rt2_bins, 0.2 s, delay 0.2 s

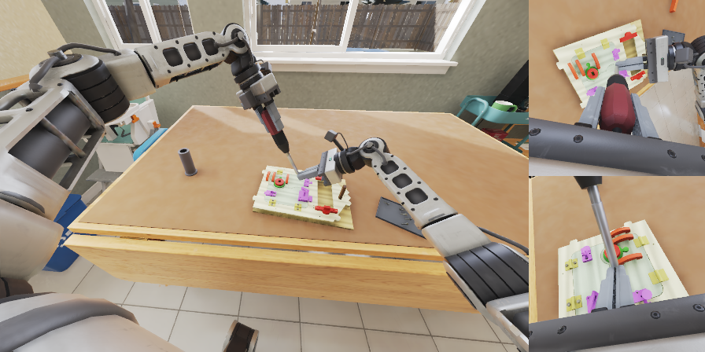R 561 56 77, 1 79 -61, 100 0 1, 1. L 560 156 232, 1 -50 -87, -42 -79 45, 34. Base. Head 20 42. Camera 119 28 458, 70 25 -67, 34 -94 0

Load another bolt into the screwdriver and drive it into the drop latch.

0 128 128 128 128 128 128 254 128 126 126 128 128 128 254 128 128 128 128 128
